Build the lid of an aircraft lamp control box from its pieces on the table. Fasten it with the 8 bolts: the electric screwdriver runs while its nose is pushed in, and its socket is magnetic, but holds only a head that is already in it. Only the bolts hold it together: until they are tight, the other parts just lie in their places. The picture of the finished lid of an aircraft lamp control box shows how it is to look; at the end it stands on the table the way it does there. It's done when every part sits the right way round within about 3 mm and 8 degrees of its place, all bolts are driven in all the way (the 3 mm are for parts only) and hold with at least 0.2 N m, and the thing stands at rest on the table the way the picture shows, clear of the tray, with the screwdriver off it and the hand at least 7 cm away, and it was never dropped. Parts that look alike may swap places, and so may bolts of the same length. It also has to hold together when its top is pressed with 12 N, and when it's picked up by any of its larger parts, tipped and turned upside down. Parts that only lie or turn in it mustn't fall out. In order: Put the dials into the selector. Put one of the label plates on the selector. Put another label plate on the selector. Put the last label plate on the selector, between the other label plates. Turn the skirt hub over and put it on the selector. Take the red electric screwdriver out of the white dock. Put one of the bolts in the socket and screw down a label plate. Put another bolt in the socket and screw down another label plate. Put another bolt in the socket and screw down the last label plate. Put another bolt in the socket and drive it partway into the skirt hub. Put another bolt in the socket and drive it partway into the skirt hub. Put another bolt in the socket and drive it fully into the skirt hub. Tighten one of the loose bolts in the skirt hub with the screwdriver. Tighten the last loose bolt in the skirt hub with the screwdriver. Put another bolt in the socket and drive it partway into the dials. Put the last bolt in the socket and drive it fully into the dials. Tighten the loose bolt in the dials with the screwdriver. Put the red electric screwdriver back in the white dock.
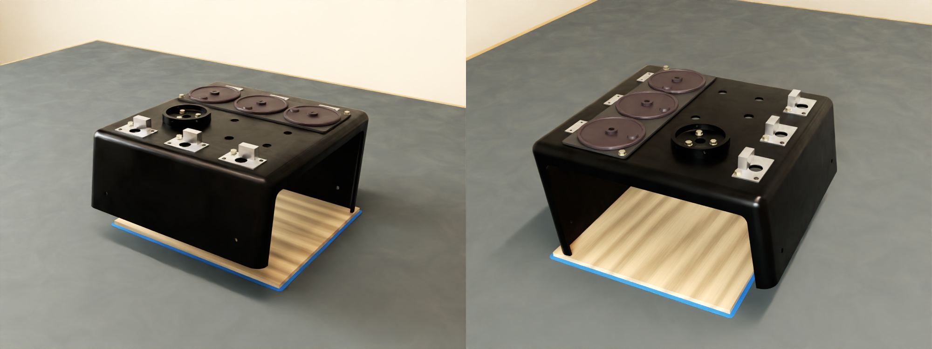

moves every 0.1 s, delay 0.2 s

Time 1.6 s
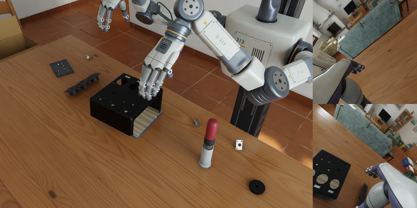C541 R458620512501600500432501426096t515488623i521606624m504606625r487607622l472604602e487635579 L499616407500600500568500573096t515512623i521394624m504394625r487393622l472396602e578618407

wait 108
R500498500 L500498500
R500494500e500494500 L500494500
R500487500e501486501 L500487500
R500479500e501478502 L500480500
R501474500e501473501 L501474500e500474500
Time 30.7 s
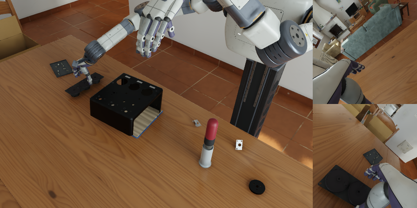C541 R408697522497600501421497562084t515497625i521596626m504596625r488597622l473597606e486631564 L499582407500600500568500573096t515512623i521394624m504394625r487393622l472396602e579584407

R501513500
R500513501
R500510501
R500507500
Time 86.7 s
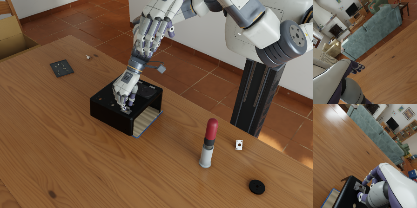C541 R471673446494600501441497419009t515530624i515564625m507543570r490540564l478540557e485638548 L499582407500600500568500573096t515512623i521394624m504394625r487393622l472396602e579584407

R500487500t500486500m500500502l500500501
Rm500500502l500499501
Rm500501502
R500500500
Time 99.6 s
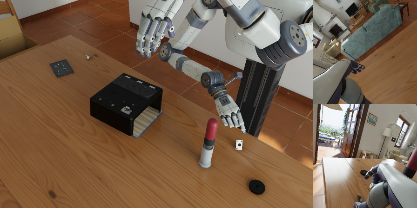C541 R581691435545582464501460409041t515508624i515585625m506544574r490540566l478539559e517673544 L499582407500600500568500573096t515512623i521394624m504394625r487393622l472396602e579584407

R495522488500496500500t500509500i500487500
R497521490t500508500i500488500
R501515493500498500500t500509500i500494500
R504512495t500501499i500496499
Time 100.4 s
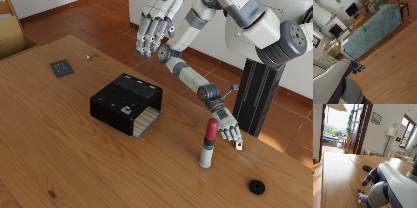C541 R581703429547582467506460409009t515529624i515561625m506544574r490540566l479539559e514672538 L499582407500600500568500573096t515512623i521394624m504394625r487393622l472396602e579584407

Rt499496502i498509503m500500502r500500502l500500502
Rt499494502i498508503m500500503r500500503l500500503
Rt500500501i500501501r500500502l500500502
Rt501508498i502491498m500500497r500501498l500501498
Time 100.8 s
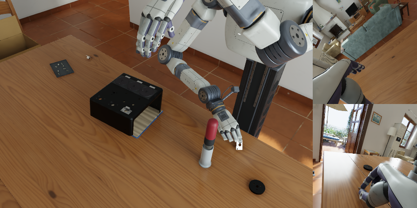C541 R581704428547582467506460409000t515536623i517553623m506544571r490540563l479539556e515672537 L499582407500600500568500573096t515512623i521394624m504394625r487393622l472396602e579584407

Rt501511497i502489497m500500497r500500497
Rt501509497i501492497m500500497r500500497l501500497
Ri501494498m500500497r500500497l501500498
Rm500500497r500500497l500500498
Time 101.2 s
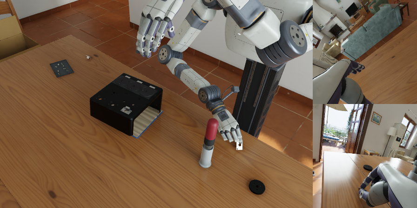C541 R581704428547582467506460409000t516538623i517552624m506544571r490541563l479540557e515672537 L499582407500600500568500573096t515512623i521394624m504394625r487393622l472396602e579584407

Rm500500497r500500497l500500498
Rm500500497r500501497l500500498
Rm500500497l500501498
Rm500500497r500501498l500501498
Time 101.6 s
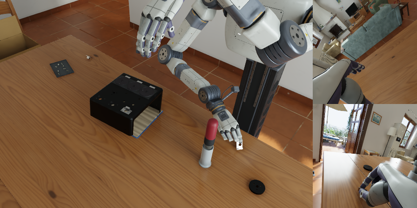C541 R581704428547582467506460409000t516539623i518551624m507544568r490540560l479540554e515672537 L499582407500600500568500573096t515512623i521394624m504394625r487393622l472396602e579584407

Rm500500497
Rm500501498r499501498l500501499
hold
Rl500501499
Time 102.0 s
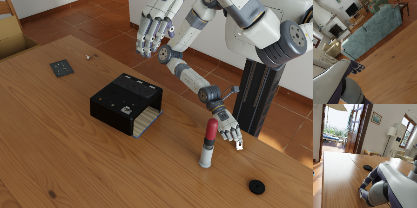C541 R581704428547582467506460409000t516539623i518551624m507544564r490541557l479541552e515672537 L499582407500600500568500573096t515512623i521394624m504394625r487393622l472396602e579584407

Rr500501499
Rt501506498
Rr500501500
hold
Ri500494497
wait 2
Ri501494498
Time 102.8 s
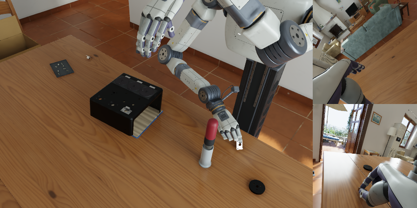C541 R581704428547582467506460409000t516539623i517551624m507545563r490543556l478542551e515672537 L499582407500600500568500573096t515512623i521394624m504394625r487393622l472396602e579584407

R500497500
R500491500
R500480499
R500473499
R500473500
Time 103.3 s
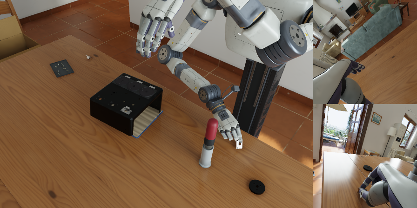C541 R581702428547582467506460409000t516539623i517551624m507545563r490543556l478542551e515672537 L499582407500600500568500573096t515512623i521394624m504394625r487393622l472396602e579584407

R500480501499499500500
R500489500
hold
hold
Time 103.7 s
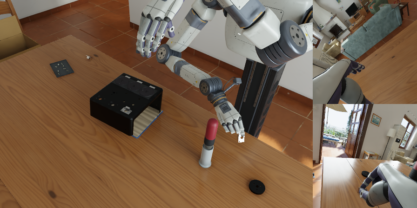C541 R581692428547582467507459409000t516539623i517551624m507545563r490543556l478542551e513671536 L499582407500600500568500573096t515512623i521394624m504394625r487393622l472396602e579584407

hold
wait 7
Rt500506498
hold
hold
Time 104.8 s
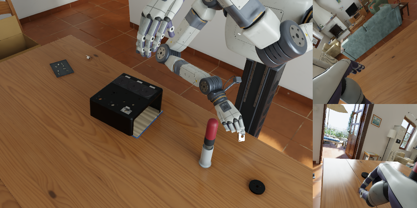C541 R581692428547582467507459409000t516539623i517551624m507545563r490543556l478542551e513671536 L499582407500600500568500573096t515512623i521394624m504394625r487393622l472396602e579584407

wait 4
Li499500500m500507500r500502500
Li497500500m500533494r500520501l501508504
Li495500500m501555473r501552487l503537506
Li495500500m502551457r502562458l507561486
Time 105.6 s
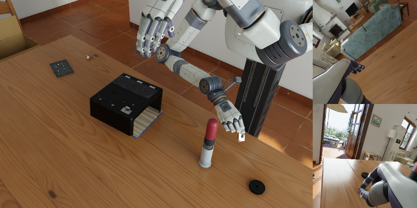C541 R581692428547582467507459409000t515539623i517551624m507545563r490543556l478542551e513671536 L499582407500600500568500573096t515512623i521394624m504395625r487394622l472396602e579584407

Lm502528461r502542447l506554460
Ll505527456
Lm501503491r501502486l501504474
Lm500501494r500500498l500500491
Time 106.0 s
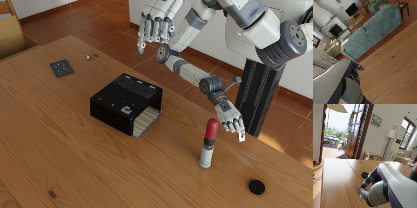C541 R581692428547582467507459409000t515539623i517551624m507545563r490543556l478542551e513671536 L499582407500600500568500573072t515512623i515395624m506455585r489459584l478457590e579584407

Lm500500496r500500498
Lr500500498l500500498
Lr500500498l501500498
Ri501493497 Lr500500498
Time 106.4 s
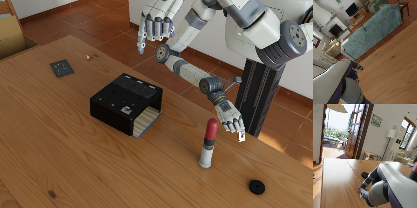C541 R581692428547582467507459409000t515539623i517551624m507545563r490543556l478542551e513671536 L499582407500600500568500573071t515512623i515395624m506457575r490460568l479462563e579584407

Ll500500498
hold
Rt501506499
Ll500499499
hold
Rt501507498
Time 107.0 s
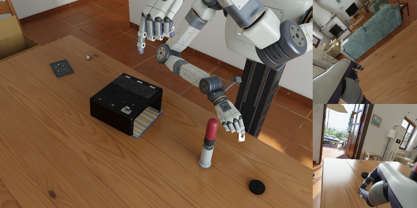C541 R581692428547582467507459409000t515539623i517551624m507545563r490543556l478542551e513671536 L499582407500600500568500573071t515512623i515395624m506457575r490460566l478462560e579584407

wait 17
R500499500501501499500
R498494500
R495486499502503497500
R491475497504505495500i501493498
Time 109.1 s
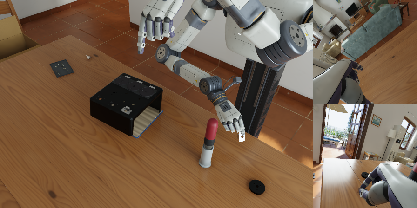C541 R581691428547582467507459409000t515539623i517551624m507545563r490543556l478542551e513671536 L499582407500600500568500573071t515512623i515395624m506457575r490460566l478461559e579584407

R489465496506507493500
R486456496508509492500
R483452496509510491500t501508498i501492497e491493483
R482449495509510490500
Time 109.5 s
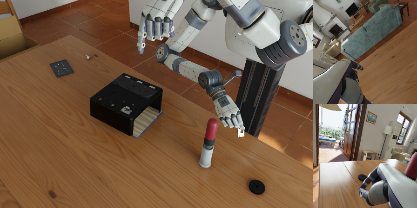C541 R578682427550580468498464407000t515539623i517551624m507545563r490543556l478542551e512670534 L499582407500600500568500573071t515512623i515395624m506457575r490460566l478461559e579584407

R482448495509510489500
R483448495510511489500i502491497
R483450495510511490500
R481455495510511489500t502509497
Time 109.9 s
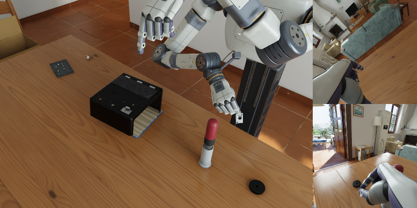C541 R572661426557577470481478405000t515540624i517551624m507545563r490543556l478542551e509667526 L499582407500600500568500573071t515512623i515395624m506457575r490460566l478461559e579584407

R478460494510513487500i501490496
R476470494511515485500
R474478494512517483500
R472485494512518482500
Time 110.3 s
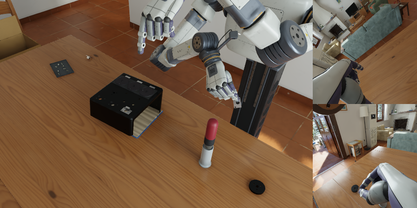C541 R564642423564571471462496407000t516540624i518551625m507545563r490543556l478542551e506662515 L499582407500600500568500573071t515512623i515395624m506457575r490460566l478461559e579584407

R471488493513519481500
R470492493513519480500
R470496493512519480500
R470501493512520480500e501501500
